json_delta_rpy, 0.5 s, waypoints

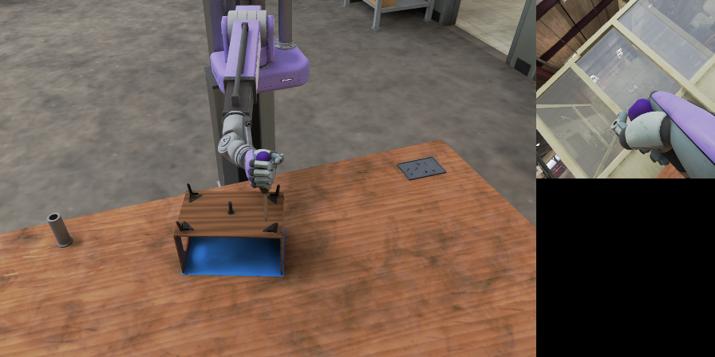R 806 -108 392, 63 77 11, 73 -64 25, 0, tips 36 66 101, 19 31 73, 5 29 74, -8 26 69, -20 27 70. Base. Camera 1567 -364 1031, -74 20 -64, 29 96 -3

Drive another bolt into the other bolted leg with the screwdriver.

{"arm": {"position": {"x": 5.4, "y": -5.7, "z": -18.7}, "rotation": {"roll": -0.6, "pitch": -0.4, "yaw": -1.5}, "thumb": {"thumb_x": -1.6, "thumb_y": 4.8, "thumb_z": -2.6}, "index": {"index_x": 0.7, "index_y": -1.0, "index_z": -12.0}, "middle": {"middle_x": 0.0, "middle_y": -0.3, "middle_z": -1.0}, "ring": {"ring_x": -0.3, "ring_y": 3.0, "ring_z": -16.0}, "little": {"little_x": 3.1, "little_y": 0.0, "little_z": -17.0}}}
